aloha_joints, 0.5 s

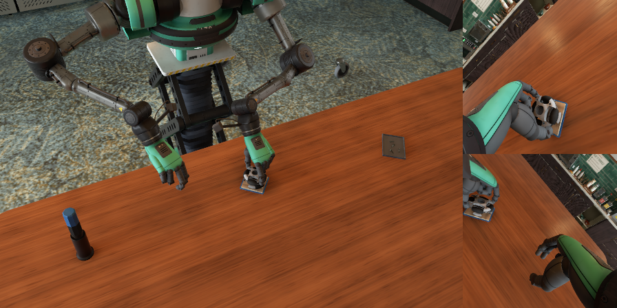R joints 47 75 -58 116 59 -47 24, 477 -267 883, 0 0 -100, 93 36 0, 40, tips 15 19 124, 24 74 125, 7 75 125, -10 40 66, -21 39 60. L joints 47 19 -69 95 11 -81 69, 497 -6 804, 0 2 -100, -100 -4 0, 45, tips 15 -6 124, 15 -86 125, 6 -45 63, -10 -43 56, -22 -42 51. Torso joints 278. Base. Camera 1290 -500 1810, -63 33 -70, 44 90 2
[0.827, 0.335, -1.202, 1.660, 0.187, -1.419, 1.204, 0.47, 0.015, -0.006, 0.124, 0.015, -0.086, 0.125, 0.006, -0.045, 0.063, -0.010, -0.043, 0.056, -0.022, -0.042, 0.051, 0.827, 1.312, -1.020, 2.022, 1.024, -0.813, 0.427, 0.42, 0.015, 0.019, 0.124, 0.024, 0.074, 0.125, 0.007, 0.075, 0.125, -0.010, 0.040, 0.066, -0.021, 0.039, 0.060, 0.278, 0.000, 0.000, 0.000]

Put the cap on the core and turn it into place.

[0.821, 0.334, -1.205, 1.658, 0.181, -1.414, 1.207, 0.31, 0.015, -0.018, 0.124, 0.016, -0.073, 0.125, 0.006, -0.045, 0.063, -0.010, -0.043, 0.056, -0.021, -0.042, 0.051, 0.827, 1.313, -1.020, 2.022, 1.025, -0.812, 0.426, 0.42, 0.015, 0.019, 0.124, 0.024, 0.075, 0.125, 0.007, 0.075, 0.125, -0.010, 0.040, 0.066, -0.021, 0.039, 0.060, 0.278, 0.000, 0.000, 0.000]
